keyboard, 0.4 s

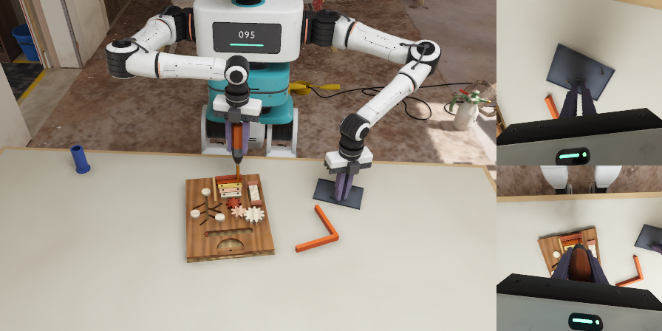R -30 807 1004, -1 100 0, 97 1 -23, 34. L 291 949 949, 0 100 -1, 97 0 24, 10. Base. Camera 975, 0 66 75, 100 0 0

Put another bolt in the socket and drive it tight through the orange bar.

R> r1 q2 x10 L> f9 w2
